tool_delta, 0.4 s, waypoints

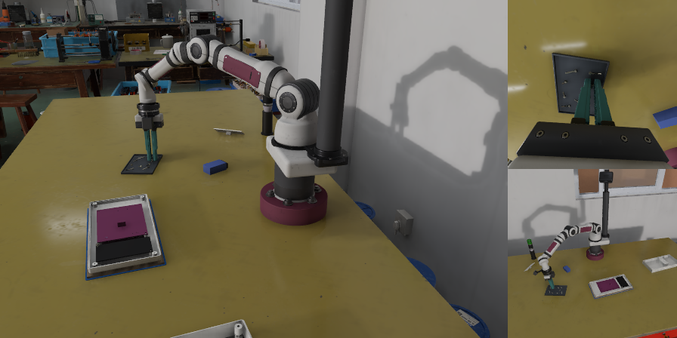R -326 527 1276, 0 99 -11, 100 0 4, 6. Camera 1303, 0 41 91, 100 0 0

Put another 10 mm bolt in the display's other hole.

R499501489500501501494
